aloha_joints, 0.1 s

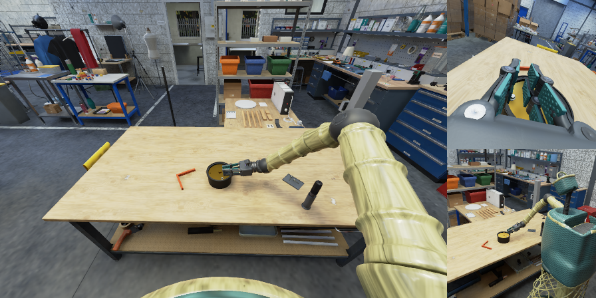R joints 102 19 24 83 60 -65 29, 787 6 145, -6 99 -13, 100 6 1, 17. Torso joints 708. Base. Camera 137 2 809, 79 2 -61, 3 -100 0
[1.780, 0.329, 0.424, 1.452, 1.044, -1.126, 0.511, 0.15, 0.708, 0.000, 0.000, 0.000]

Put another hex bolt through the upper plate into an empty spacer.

[1.787, 0.332, 0.422, 1.461, 1.049, -1.114, 0.509, 0.15, 0.708, 0.000, 0.000, 0.000]
